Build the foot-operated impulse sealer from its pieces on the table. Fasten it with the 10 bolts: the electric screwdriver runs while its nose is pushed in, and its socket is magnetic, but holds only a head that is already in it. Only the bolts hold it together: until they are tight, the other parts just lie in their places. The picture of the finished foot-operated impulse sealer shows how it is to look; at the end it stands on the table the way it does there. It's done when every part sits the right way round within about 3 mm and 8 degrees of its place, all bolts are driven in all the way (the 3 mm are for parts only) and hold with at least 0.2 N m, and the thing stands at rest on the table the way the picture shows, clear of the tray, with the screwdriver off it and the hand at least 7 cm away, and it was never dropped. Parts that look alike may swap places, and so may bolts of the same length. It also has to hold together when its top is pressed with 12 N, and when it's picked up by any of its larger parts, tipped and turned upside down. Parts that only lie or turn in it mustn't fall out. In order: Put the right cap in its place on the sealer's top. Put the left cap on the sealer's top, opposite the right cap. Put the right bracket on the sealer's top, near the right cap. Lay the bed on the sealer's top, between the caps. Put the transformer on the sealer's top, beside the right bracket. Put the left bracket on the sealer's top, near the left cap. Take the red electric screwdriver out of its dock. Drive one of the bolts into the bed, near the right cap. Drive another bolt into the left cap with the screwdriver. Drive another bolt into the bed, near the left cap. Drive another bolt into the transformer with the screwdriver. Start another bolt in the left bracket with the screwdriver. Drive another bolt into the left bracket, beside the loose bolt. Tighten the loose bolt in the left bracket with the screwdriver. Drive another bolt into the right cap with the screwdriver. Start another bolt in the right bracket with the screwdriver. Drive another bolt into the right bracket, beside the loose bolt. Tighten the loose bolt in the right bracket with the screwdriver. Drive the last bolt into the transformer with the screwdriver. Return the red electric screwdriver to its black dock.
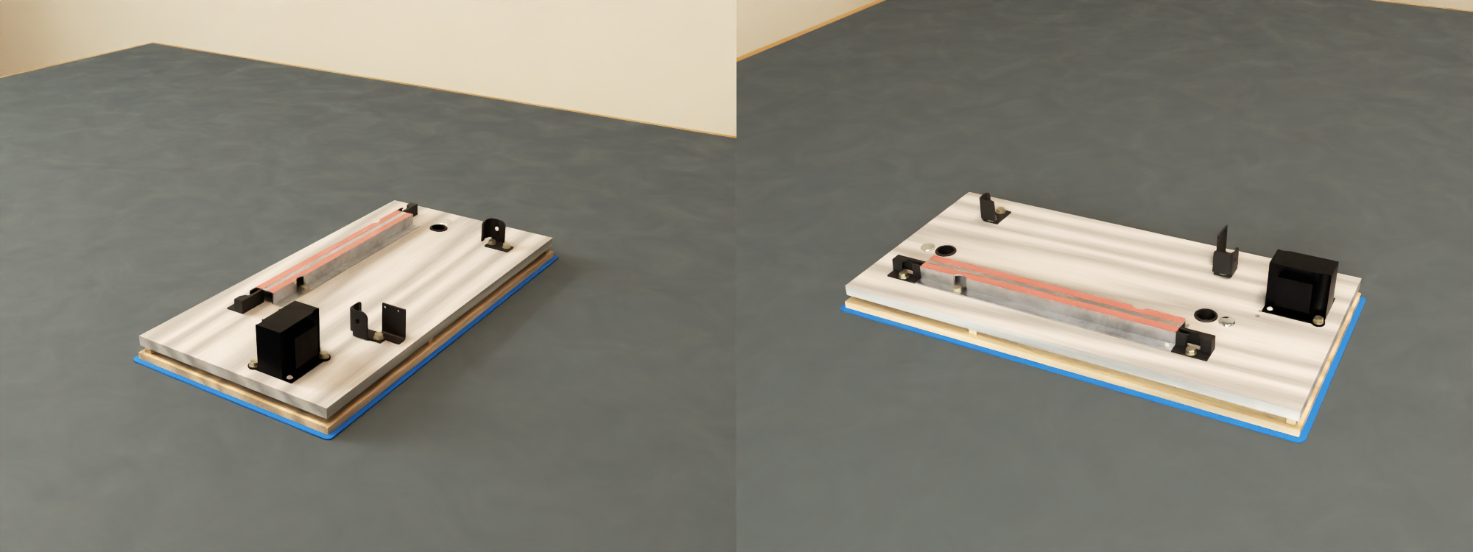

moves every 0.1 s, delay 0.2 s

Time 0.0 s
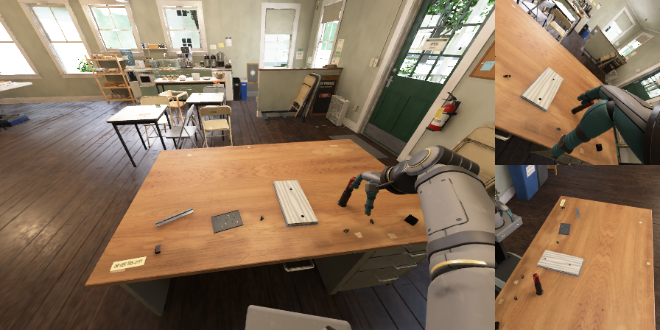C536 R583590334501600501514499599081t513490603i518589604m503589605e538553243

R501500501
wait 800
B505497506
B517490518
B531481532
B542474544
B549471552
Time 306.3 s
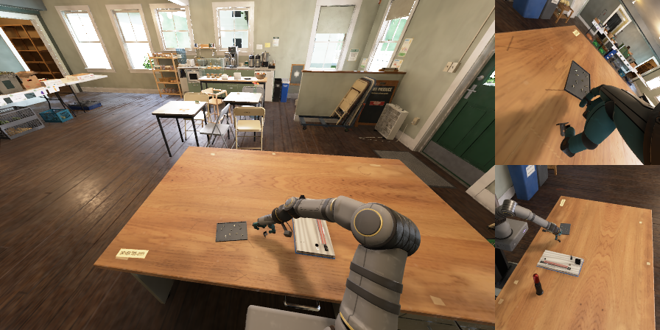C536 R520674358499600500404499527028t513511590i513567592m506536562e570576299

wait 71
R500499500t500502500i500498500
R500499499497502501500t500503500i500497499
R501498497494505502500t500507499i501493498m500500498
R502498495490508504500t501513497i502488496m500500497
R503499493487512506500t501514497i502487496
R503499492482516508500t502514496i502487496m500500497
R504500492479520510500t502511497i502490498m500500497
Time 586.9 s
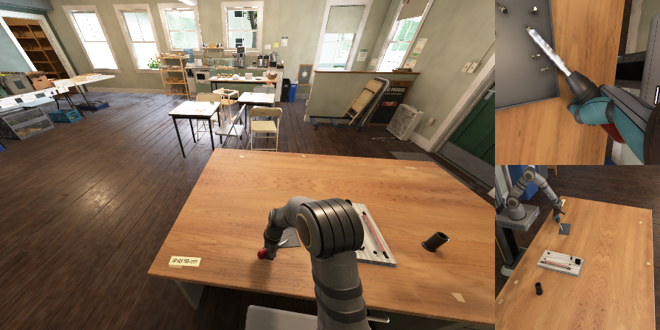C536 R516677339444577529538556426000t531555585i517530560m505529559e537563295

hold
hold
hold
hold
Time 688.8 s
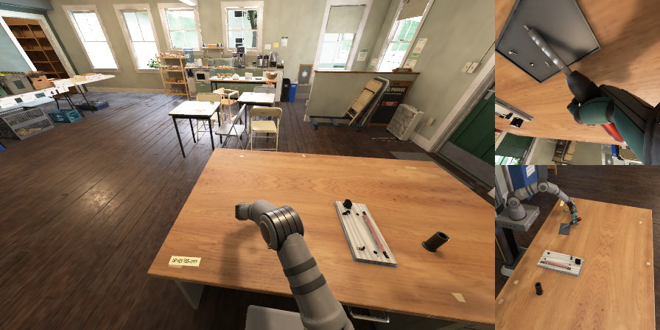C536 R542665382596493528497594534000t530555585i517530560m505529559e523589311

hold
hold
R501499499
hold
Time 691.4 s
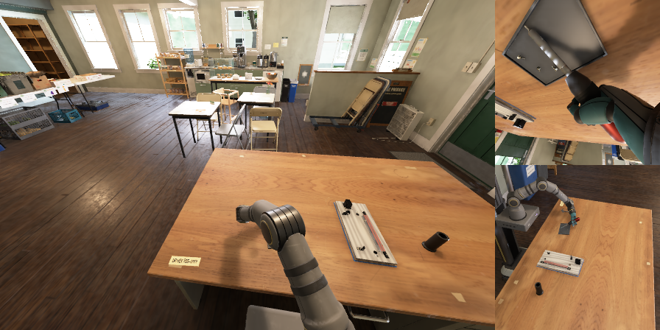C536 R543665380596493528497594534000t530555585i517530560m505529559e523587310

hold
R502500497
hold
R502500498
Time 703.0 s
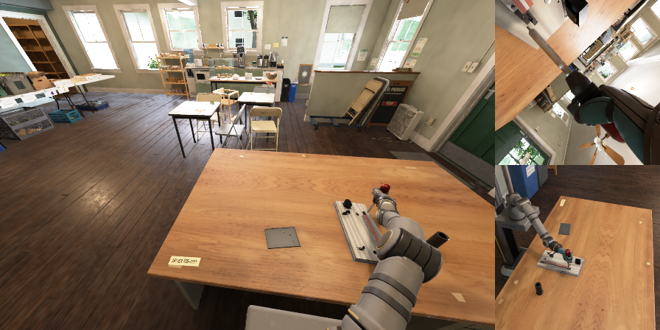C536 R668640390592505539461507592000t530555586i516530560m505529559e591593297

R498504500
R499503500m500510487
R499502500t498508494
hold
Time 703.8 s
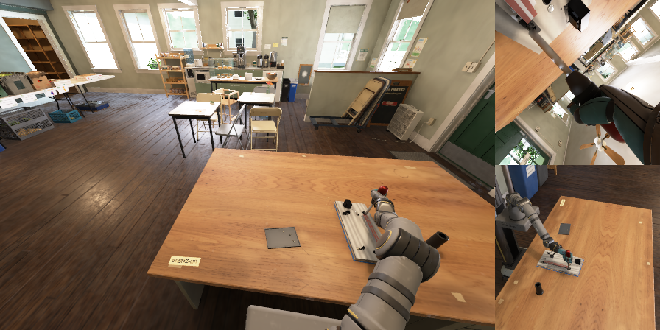C536 R667642390592505539461507592000t530555585i516530560m504529559e591594297

hold
hold
Rt498507496
R500500500
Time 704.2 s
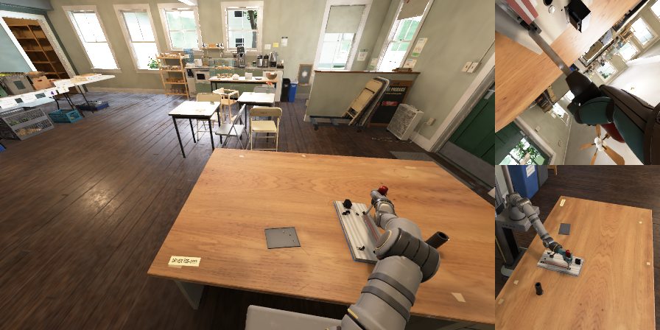C536 R667642390592505539461507592000t530555585i516530560m504529559e591594297

R500500499
hold
R500500499
hold
R500500500m501510487
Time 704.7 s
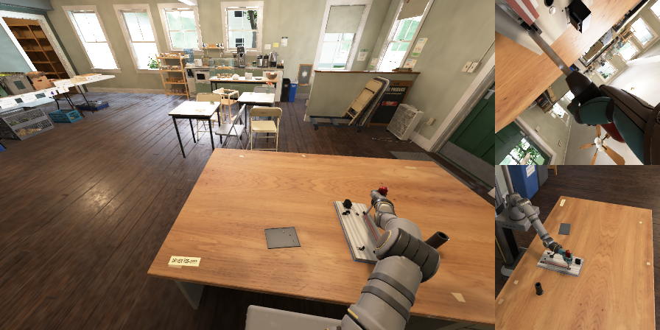C536 R667642390592505539461507592000t530555586i516530560m504529559e591594297

R500500500
R500500500
R500500500
R500500500
hold
R500500500
Rm500511487
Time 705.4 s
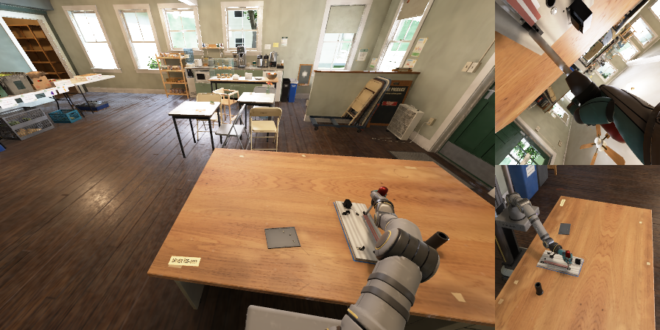C536 R667643390592505539461507592000t530555586i516530560m505529559e591595297

R500500500
hold
Rm499510487
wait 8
Rt498507496
hold
Rm500510487
hold
hold
hold
hold
hold
Rm501510487
hold
hold
hold
hold
R500500500
R500501500
R500503500m500510487
R500505500
R500506500
R500507500i502507484m499510487
R500507500
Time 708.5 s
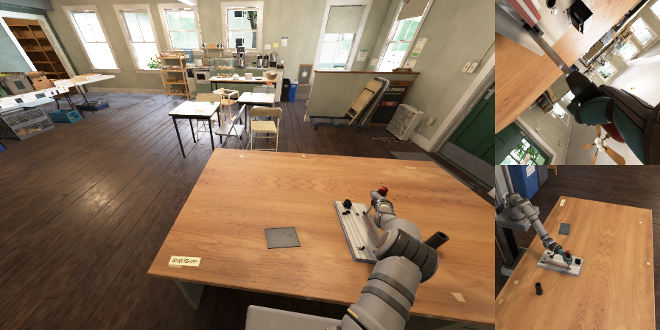C536 R668644390592506539460507592000t531555586i516530560m505529559e591595298

hold
R500506500
R500506500t497507495
hold
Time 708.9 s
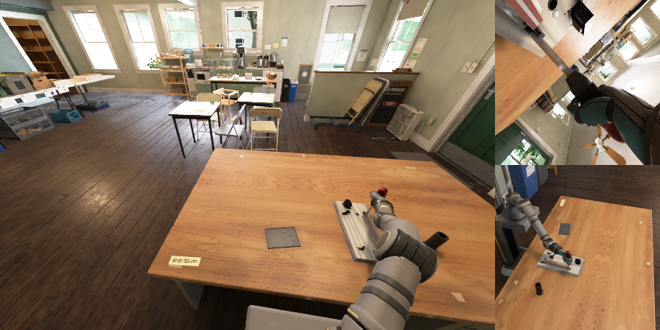C536 R668644390592506539460507592000t531555586i517530560m504529559e591596298

R500506500
hold
R500506501m501510487
hold
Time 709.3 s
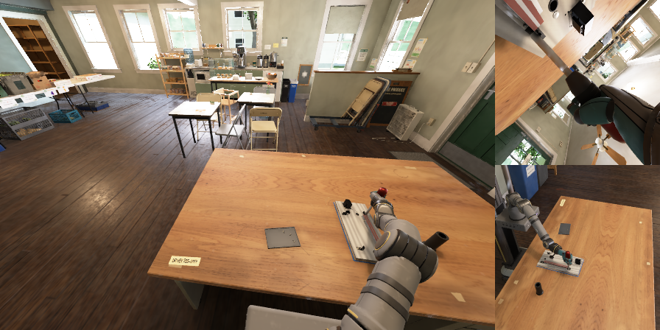C536 R668645390592506539460507592000t530555585i517530560m504529559e591596298

hold
hold
hold
Rt498507496i501507483
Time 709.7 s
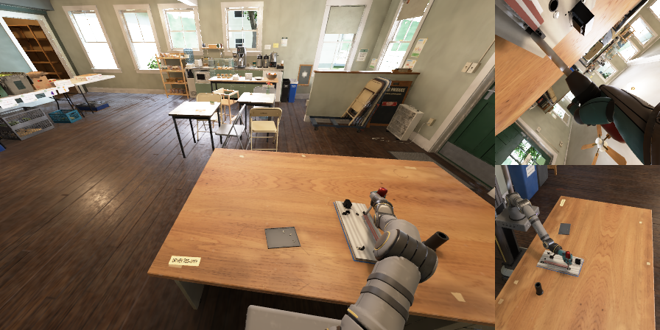C536 R668645390592506539460507592000t530555585i517530560m505529559e591596298

hold
hold
hold
hold
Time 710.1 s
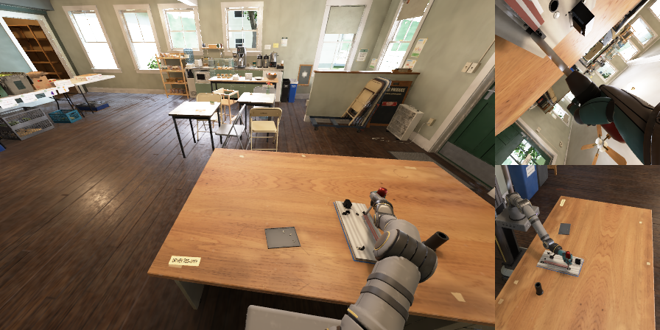C536 R668645390592506539460507592000t530555586i516530560m505529559e591596298

hold
hold
Rt499507495
hold
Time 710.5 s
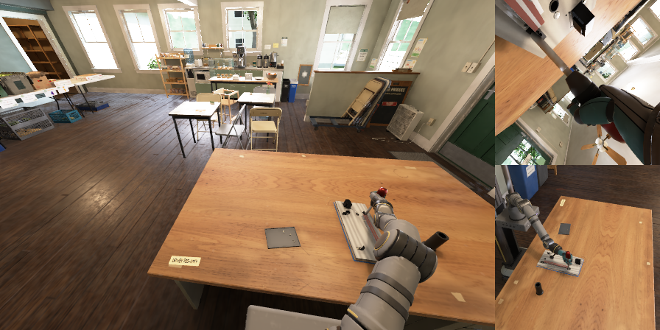C536 R668645390592506539460507592000t530555586i516530560m505529559e591596298

Rm500510487
hold
hold
hold
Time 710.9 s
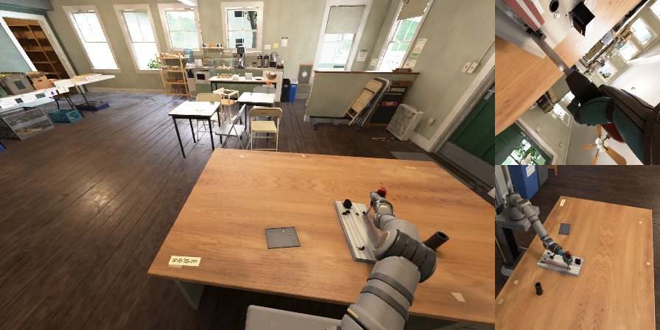C536 R668645390592506539460507592000t531555585i516530560m505529559e591596298

hold
hold
hold
Rt498507496
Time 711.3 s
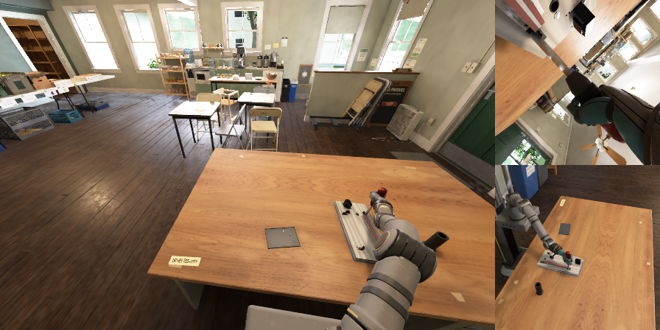C536 R668645391592506540460507591000t531555585i516530560m505529560e591596298

hold
hold
hold
hold
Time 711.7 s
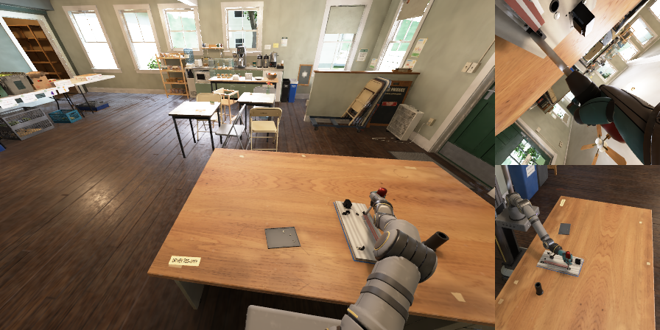C536 R668645390592506539460507592000t531555586i516530560m505529559e591596298

hold
hold
R500502500
R499499500
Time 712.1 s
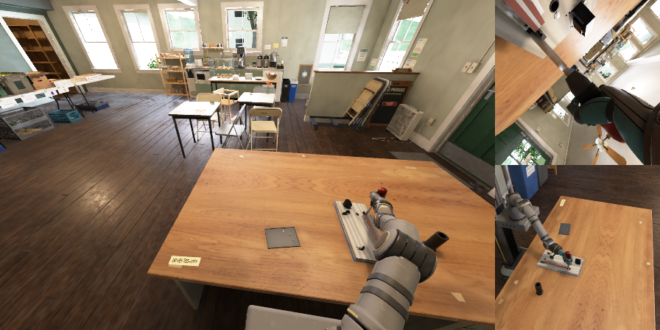C536 R668645390592506539460507592000t531555586i516530560m505529559e591596298

R499494500m499510487
R500489500
R500487500
R500484500
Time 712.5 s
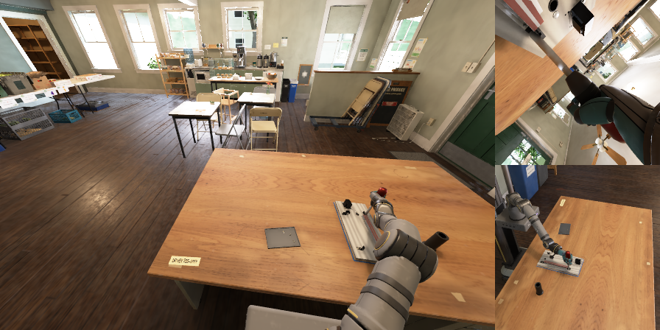C536 R667644390592506539460507592000t531555586i516530560m504529559e591595298

R500486499i501507484
Rm500510486
hold
hold
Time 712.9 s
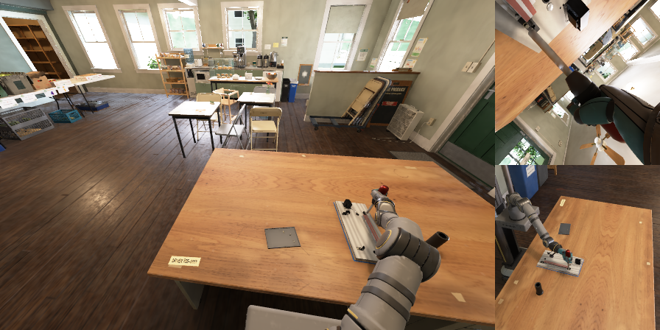C536 R667640390592505539461507592000t531555586i516530560m504529560e590593297

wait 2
Rm501510487
hold
Rt497508495
R499499500
hold
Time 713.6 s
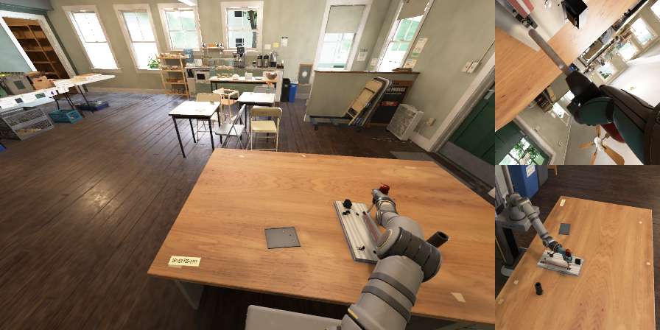C536 R667640390592505539461507592000t530555586i516530560m505529559e590593297

hold
hold
Rt498508495m500510487
hold
hold
hold
Rm499510487
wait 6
Rm500510487
hold
hold
hold
hold
Ri502507484m501510487
hold
hold
Rt498508495
hold
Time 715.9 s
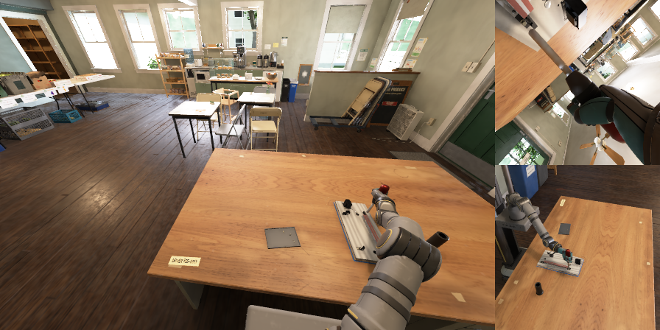C536 R667640390592505539461507592000t531555586i517530560m505529559e590593297

hold
Rt498508495
Rm499510487
hold
Ri501507484
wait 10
Ri501507483
Rt498508494
Rm500511487
hold
Rt498508495
hold
hold
Ri500507484
hold
hold
hold
hold
Rm501510487
Ri501507483
Rt498508495
hold
hold
hold
Rm500510487
hold
hold
Rm499510487
hold
Ri501507484
hold
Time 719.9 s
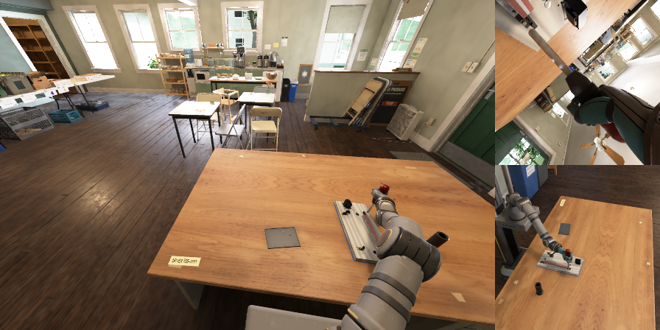C536 R667640390592505539461507592000t530555585i516530560m504529559e590593297

Rt497508495
hold
hold
hold
Ri502507483
hold
Rm501510487
hold
hold
Rt498508495
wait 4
Rm499510487
R499495500
R497489500499499501500i501507484
R489484501496498502500
R477482501493495503500
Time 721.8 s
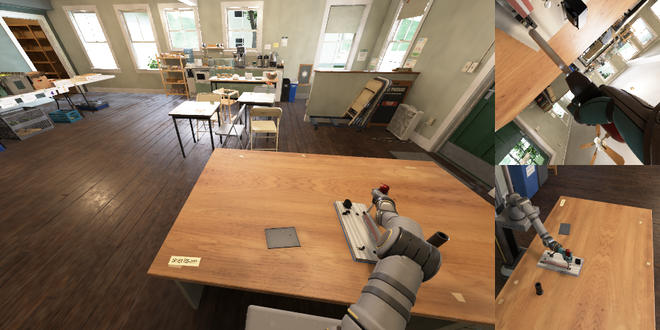C536 R667640390592505539461507592000t530555586i517530560m504529559e590592297

R461484502488493505500
R447486503484490506500t498508495
R437491504481489506500
R431496504479488506500
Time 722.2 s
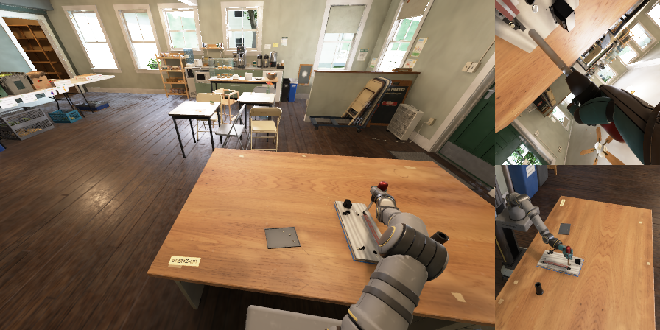C536 R660635391590510543456512589000t530555586i517530560m504529559e586583295

R429502504478488505500
R429505505478489504500
R428508506478489502500m500510487
R428510506478490501500
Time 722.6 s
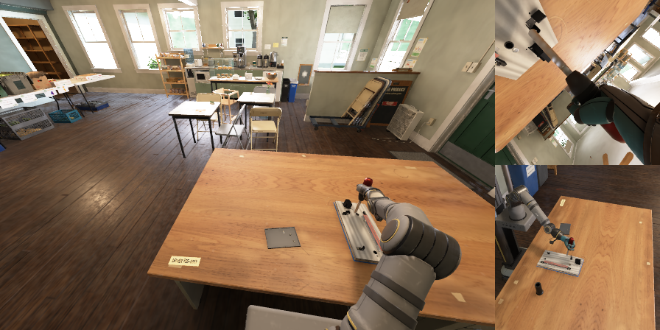C536 R641635392583524550445527579000t530555586i517530560m504529559e580573292

R427511506479491500500
R427512506479491498500
R427514507479492497500
R428515507480492496500m501510487e473495513
